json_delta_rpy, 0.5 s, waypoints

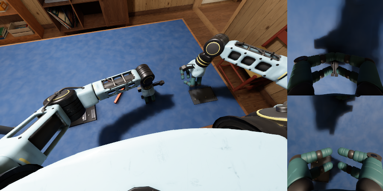R 386 -308 867, -2 21 -98, 99 11 0, 10, tips 19 -13 109, 19 13 109, -19 13 109, -19 -13 109. L 391 -110 767, 0 -12 -99, -100 -1 0, 0, tips 19 5 107, 19 -6 107, -19 -13 109, -19 11 108. Base. Camera 114 -16 1368, 43 -10 -90, -22 -97 0

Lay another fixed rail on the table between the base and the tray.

{"right": {"position": {"x": 0.0, "y": -0.2, "z": -0.1}, "index": {"index_x": 0.0, "index_y": 0.1, "index_z": -0.1}, "middle": {"middle_x": 0.0, "middle_y": -0.5, "middle_z": -0.2}, "ring": {"ring_x": 0.0, "ring_y": -0.1, "ring_z": 0.1}}, "left": {"position": {"x": 0.3, "y": 0.7, "z": -7.6}, "rotation": {"roll": -0.2, "pitch": -0.2, "yaw": 0.0}, "thumb": {"thumb_x": 0.0, "thumb_y": -4.9, "thumb_z": -3.8}, "index": {"index_x": 0.0, "index_y": 8.7, "index_z": -6.9}, "middle": {"middle_x": 0.0, "middle_y": 11.1, "middle_z": -7.9}, "ring": {"ring_x": 0.0, "ring_y": -10.4, "ring_z": -7.8}}, "base": {"forward": 0.0, "left": 0.1, "turn_left": 0.0}}
